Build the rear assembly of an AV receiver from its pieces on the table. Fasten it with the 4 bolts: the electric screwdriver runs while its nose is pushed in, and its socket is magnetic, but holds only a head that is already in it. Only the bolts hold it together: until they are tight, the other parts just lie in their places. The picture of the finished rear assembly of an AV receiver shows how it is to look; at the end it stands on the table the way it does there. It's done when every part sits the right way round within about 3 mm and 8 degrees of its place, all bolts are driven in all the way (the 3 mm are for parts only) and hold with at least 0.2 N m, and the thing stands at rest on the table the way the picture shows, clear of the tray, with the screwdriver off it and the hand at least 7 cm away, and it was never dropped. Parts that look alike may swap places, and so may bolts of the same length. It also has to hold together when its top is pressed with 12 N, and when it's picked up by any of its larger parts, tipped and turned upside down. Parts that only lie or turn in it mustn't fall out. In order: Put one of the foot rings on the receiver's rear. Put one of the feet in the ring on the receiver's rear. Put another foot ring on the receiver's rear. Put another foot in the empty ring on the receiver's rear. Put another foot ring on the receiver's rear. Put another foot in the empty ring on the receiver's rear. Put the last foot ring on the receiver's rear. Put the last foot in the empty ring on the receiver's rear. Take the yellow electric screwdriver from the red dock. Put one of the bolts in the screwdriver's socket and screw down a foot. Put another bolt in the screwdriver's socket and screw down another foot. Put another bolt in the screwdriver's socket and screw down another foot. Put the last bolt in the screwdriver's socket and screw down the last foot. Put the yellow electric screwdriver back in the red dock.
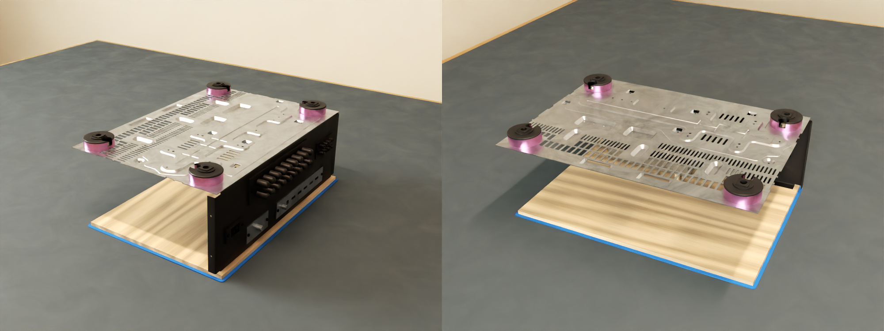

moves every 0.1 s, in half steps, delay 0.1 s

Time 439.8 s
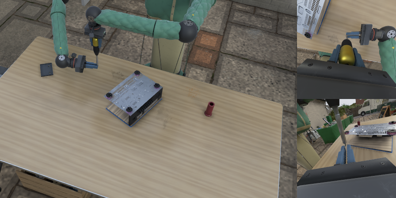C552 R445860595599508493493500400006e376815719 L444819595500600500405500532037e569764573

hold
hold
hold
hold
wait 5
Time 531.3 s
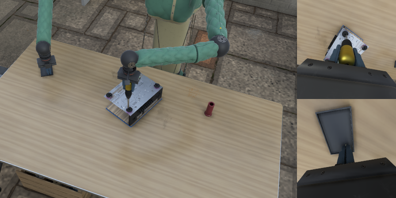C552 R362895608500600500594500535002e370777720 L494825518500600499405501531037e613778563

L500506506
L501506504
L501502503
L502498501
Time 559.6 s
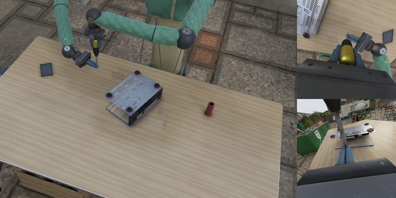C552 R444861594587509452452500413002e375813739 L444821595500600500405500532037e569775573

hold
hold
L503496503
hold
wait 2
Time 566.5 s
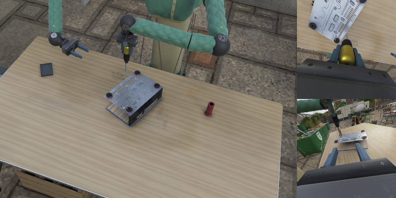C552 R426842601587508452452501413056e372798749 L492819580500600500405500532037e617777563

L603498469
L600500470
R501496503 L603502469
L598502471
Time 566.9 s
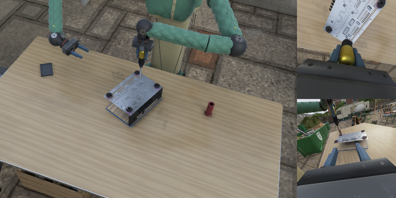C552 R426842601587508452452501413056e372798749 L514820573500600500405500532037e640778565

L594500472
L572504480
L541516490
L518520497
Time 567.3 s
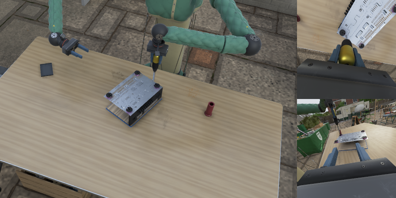C552 R426841601587508452452500413056e372798749 L533821567500600500405500532037e659779570

L504510499
hold
hold
hold
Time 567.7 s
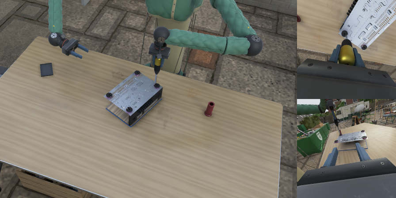C552 R426842601587508452452501413056e372798749 L534825567500600500405500532037e660781570

hold
hold
hold
hold
hold
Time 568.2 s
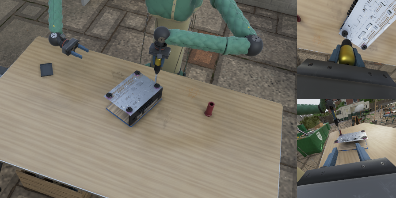C552 R426841601587508452452501413056e372798749 L535825567500600500405500532037e661780570

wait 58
L504498501
L504504501
L504506501
L504506501
L504504501
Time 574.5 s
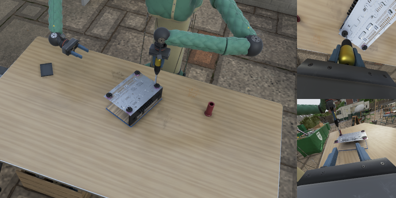C552 R426841601587508452452501413056e372798749 L535826567500600500405500532037e661781570

L501500503
L501496503
hold
hold
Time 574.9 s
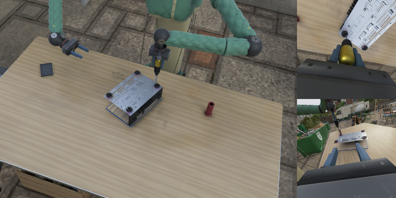C552 R426841601587508452452501413056e372798749 L535827567500600500405500532037e661782571

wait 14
L502498501
L503500499
L503500499
L504500501
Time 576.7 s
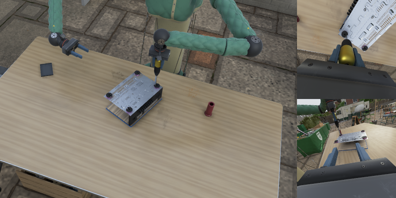C552 R426841601587508452452501413056e372798749 L535828567500600500405500532037e661782571

hold
L503498503
L501498503
L502500501
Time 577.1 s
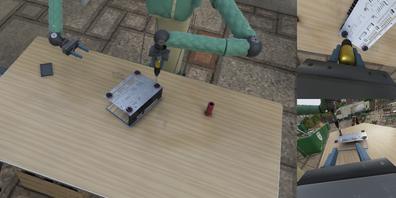C552 R426841601587508452452501413056e372798749 L535829567500600500405500532037e661783571

L502500501
hold
L504498501
L504500501
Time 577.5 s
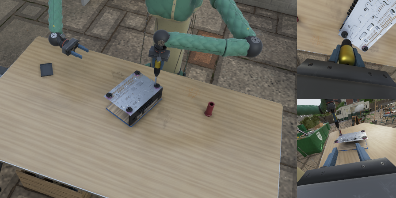C552 R426841601587508452452501413056e372798749 L535830567500600500405500532037e661783571

hold
L502496501
hold
hold
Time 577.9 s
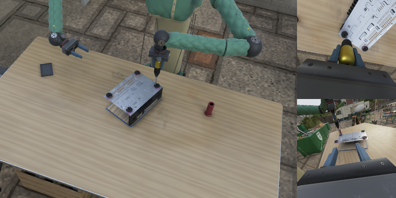C552 R426841601587508452452501413056e372798749 L535830567500600500405500532037e661783571

L503496503
hold
hold
hold
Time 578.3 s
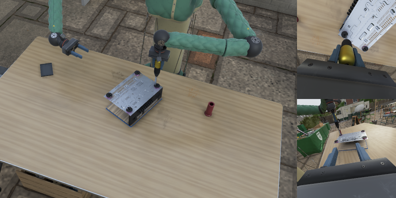C552 R426841601587508452452501413056e372798749 L535830567500600500405500532037e661783571

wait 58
L502500501
L502504501
L504506501
hold
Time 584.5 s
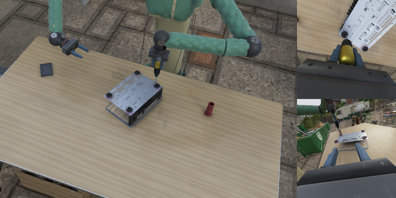C552 R426841601587508452452500413056e372798749 L535830567500600500405500532037e661783571

L504504501
L502506501
L502506501498500499500
hold
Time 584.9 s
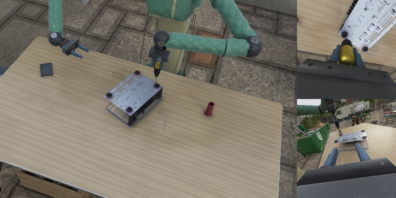C552 R426841601587508452452501413056e372798749 L535831567500600500405500532037e661784571

L504504501
L504506501
hold
L504506501
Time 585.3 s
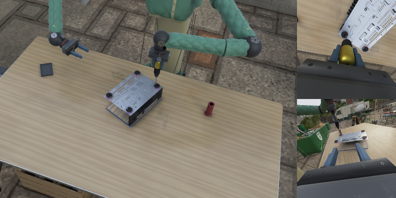C552 R426841601587508452452501413056e372798749 L535831567500600500405500532037e661784571

hold
hold
hold
hold
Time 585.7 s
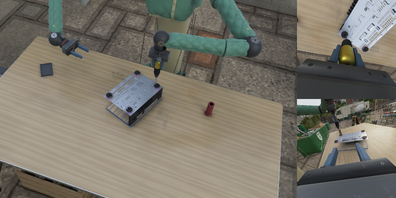C552 R426841601587508452452501413056e372798749 L535831567500600500405500532037e661784571

hold
hold
Le489546503
hold
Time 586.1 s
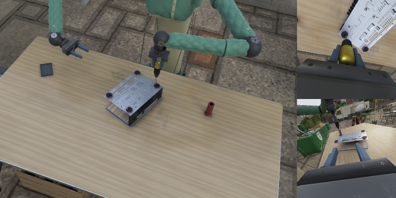C552 R426841601587508452452501413056e372798749 L535831567500600500405500532037e661784571

hold
hold
L502506501
hold
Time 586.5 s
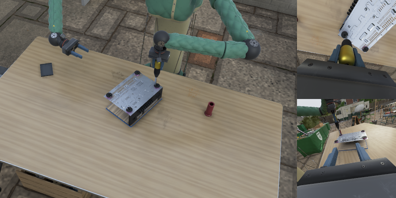C552 R426841601587508452452501413056e372798749 L535831567500600500405500532037e660789571

L504506501
hold
L504506501
hold
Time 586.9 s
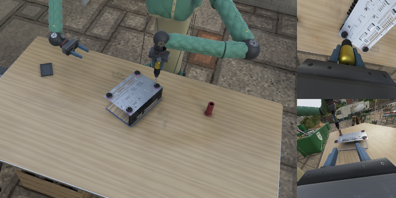C552 R426841601587508452452501413056e372798749 L535831567500600500405500532037e660789571

hold
hold
L504506501
hold
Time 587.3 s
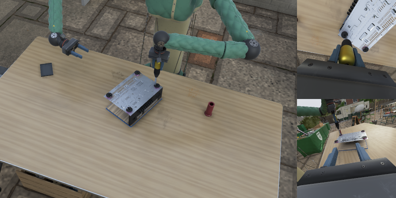C552 R426841601587508452452501413056e372798749 L535832567500600500405500532037e660789571

hold
L502506501
hold
L504508501
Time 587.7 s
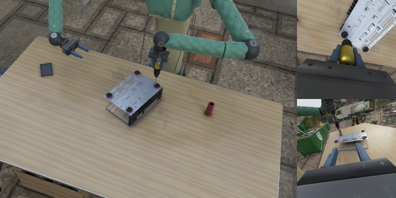C552 R426841601587508452452501413056e372798749 L535832567500600500405500532037e660789571

L504506501
hold
hold
L504506501
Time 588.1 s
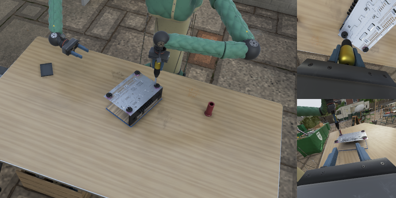C552 R426841601587508452452501413056e372798749 L535832567500600500405500532037e660789571

hold
L504506501
hold
L504508501
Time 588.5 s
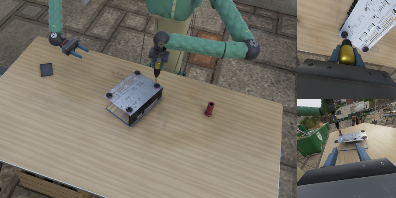C552 R426841601587508452452501413056e372798749 L535832567500600500405500531037e660789571

hold
hold
L502506501
hold
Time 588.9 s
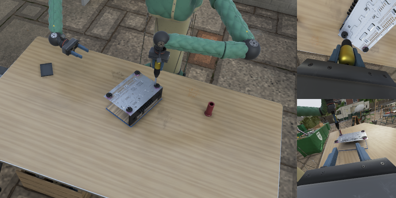C552 R426841601587508452452500413056e372798749 L535832567500600500405500532037e660789571

hold
L504508501
hold
hold
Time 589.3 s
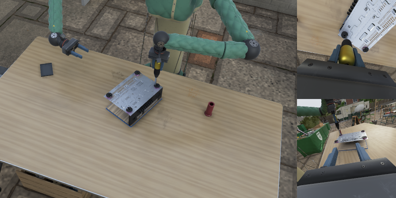C552 R426841601587508452452500413056e372798749 L535832567500600500405500532037e660789571

hold
hold
Le488550504
L504496501
L504468501
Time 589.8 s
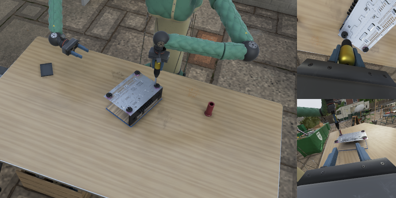C552 R426842601587508452452501413056e372798749 L535832567500600500405500532037e660793572

L513444498
L536436493
L560442484
L578452475
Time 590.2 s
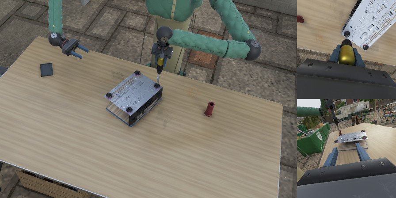C552 R426841601587508452452501412056e372798749 L540822565500600499405500532037e662790572

L588458468
L591466467
L591472467
L593478467
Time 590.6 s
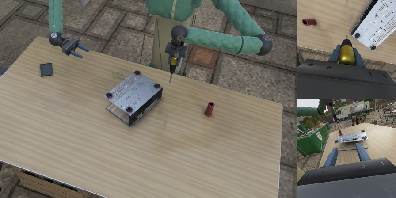C552 R426841601587508452452500413056e372798749 L558814558500600499405500532037e678785578

L599484467
L604492467e572488545
L599498467
L597504467
